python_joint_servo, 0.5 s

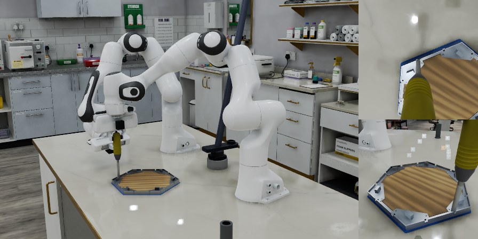R joints -25 26 20 141 65 73 18, 430 -213 105, -21 94 -26, 98 21 0, 2. L joints -80 -33 121 112 35 55 -59, 477 -77 201, 0 1 -100, -99 -12 -1, 34. Camera 1062 1658 707, -45 -86 -23, -89 46 -2
right.servo_j([-0.443, 0.447, 0.352, 2.460, 1.131, 1.270, 0.311])
right.gripper.move(0.002)
left.servo_j([-1.394, -0.582, 2.113, 1.961, 0.609, 0.953, -1.026])
left.gripper.move(0.034)

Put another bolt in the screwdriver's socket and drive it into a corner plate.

right.gripper.move(0.000)
left.servo_j([-1.404, -0.593, 2.124, 1.960, 0.622, 0.948, -1.032])
left.gripper.move(0.027)
